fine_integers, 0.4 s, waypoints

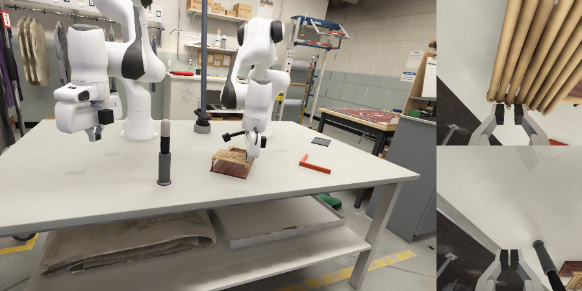R 577 -506 171, 0 1 -100, -80 60 1, 3. L 571 5 79, 0 0 -100, -93 37 0, 13. Camera 1292 -425 406, -87 36 -33, 35 93 10
57655,-50638,17119,13977,-28130,-121,271,57102,485,7943,17607,-25950,30,1316

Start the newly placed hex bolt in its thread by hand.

57651,-50641,17123,13995,-28094,-67,636,57096,440,7935,17604,-25951,29,2226
